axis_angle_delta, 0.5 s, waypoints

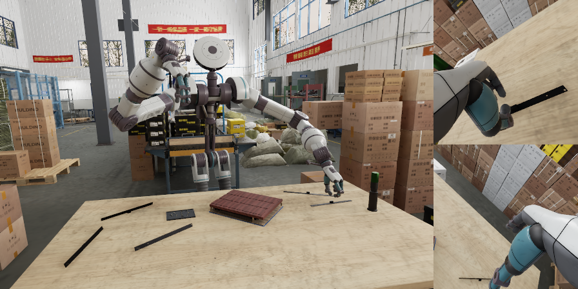R 619 -386 605, 0 0 -100, 100 0 0, 119, tips 21 -13 152, 30 130 154, 6 130 155. L 699 431 41, 10 -2 -99, -99 7 -10, 8, tips 24 -37 134, 26 -78 135, 8 -54 93. Base. Camera 1761 -704 630, -91 38 -19, 39 92 -3

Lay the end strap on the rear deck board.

right position: 0.0 0.0 0.0
left position: -0.1 -0.5 -4.0; rotation: 0.55 -0.42 -0.72 0.7; thumb: 0.0 0.0 0.0; index: 0.0 -0.1 0.0; middle: 0.0 0.0 0.0
base: 0.0 0.0 0.0
